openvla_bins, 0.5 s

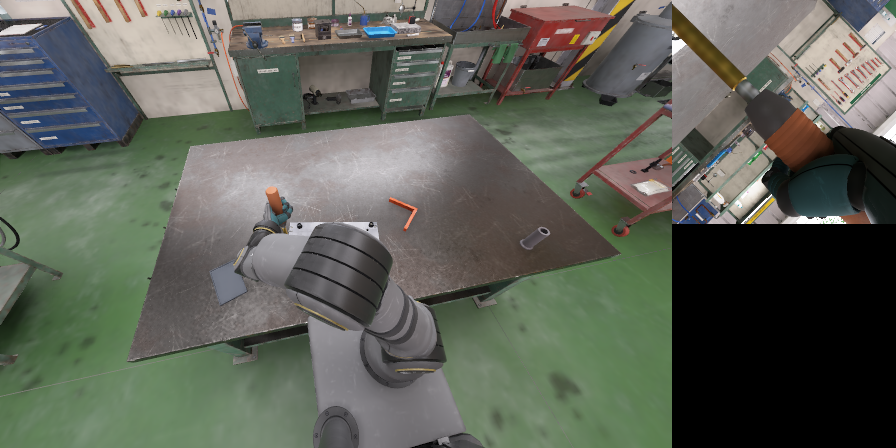R -117 -63 626, 71 -51 48, -70 -55 45, 0, tips 29 55 86, 16 30 60, 5 29 59. Base. Camera 1543, 0 -59 -80

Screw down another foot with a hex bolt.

114 120 134 113 132 97 0 128 128 128 128 128 128 128 128 128 128 128 128
